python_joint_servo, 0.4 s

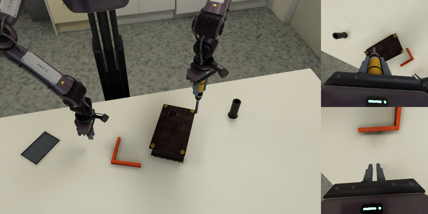R joints 69 22 -122 77 -47 -11 -105, 422 -130 82, 0 0 -100, 95 -31 0, 11. L joints 95 61 -110 99 -73 0 -25, 470 325 317, 1 0 -100, 45 -89 1, 30. Torso joints 933. Base. Camera 1161 30 1100, -63 13 -77, 21 98 -1
right.servo_j([1.201, 0.387, -2.130, 1.351, -0.826, -0.198, -1.835])
right.gripper.move(0.011)
left.servo_j([1.660, 1.059, -1.923, 1.729, -1.282, -0.006, -0.438])
left.gripper.move(0.030)
torso.move(0.933)
base.move(0.000, 0.000, 0.000)

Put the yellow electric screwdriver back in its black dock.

right.servo_j([1.195, 0.382, -2.132, 1.339, -0.820, -0.196, -1.840])
left.servo_j([1.676, 1.279, -1.946, 1.697, -1.286, -0.008, -0.688])
left.gripper.move(0.000)
torso.move(0.936)
